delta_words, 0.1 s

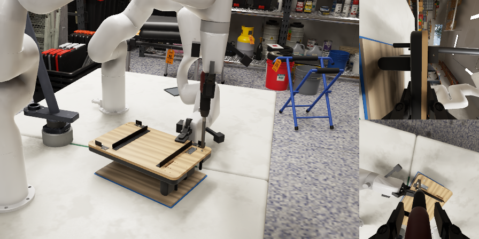R 96 329 975, -2 100 -5, -4 -5 -100, 56. L 36 525 1013, -39 4 -92, -2 -100 -3, 23. Camera 610, 2 40 91, 100 -5 0

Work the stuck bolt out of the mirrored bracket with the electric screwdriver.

R right 0 L up 1 near 1 tipaway 1 close 23
